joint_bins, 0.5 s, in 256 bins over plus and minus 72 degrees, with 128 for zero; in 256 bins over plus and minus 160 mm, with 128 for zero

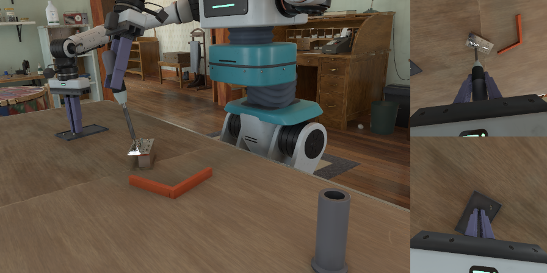R joints 75 45 -87 76 -99 80 2, 538 -309 21, 0 0 -100, 50 -87 0, 8. L joints 98 16 -91 95 75 -91 77, 526 38 204, 38 8 -92, 1 100 10, 34. Torso joints 332. Base. Camera 829 835 323, -55 -78 -30, -81 59 -5

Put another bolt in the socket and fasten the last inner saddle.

127 128 128 127 128 127 128 0 127 128 128 128 127 128 128 0 128 128 128 128
